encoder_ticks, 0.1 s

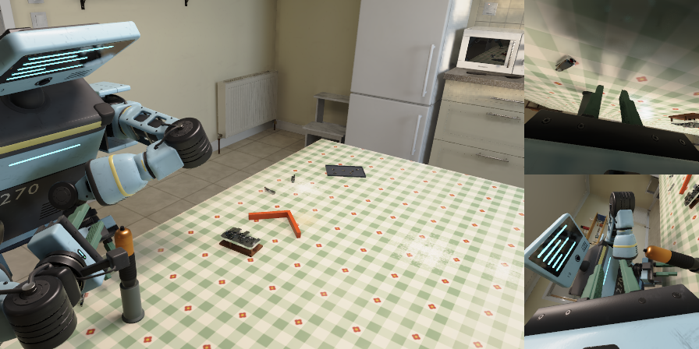R joints 110 31 -71 63 -10 101 -21, 520 -118 1055, -64 76 6, 33 35 -88, 30. L joints 125 1 -116 134 -133 100 -40, 358 13 795, 64 1 -77, -3 100 -1, 30. Torso joints 332. Base. Camera 1113 -455 1429, -52 74 -41, 81 59 3
3304,2402,1242,2761,1934,3194,1811,30,3471,2057,731,3578,538,3189,1595,30,332,0,0,2048

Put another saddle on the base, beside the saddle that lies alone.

3301,2401,1241,2758,1933,3195,1808,30,3491,2060,760,3570,589,3160,1611,30,335,0,0,2048
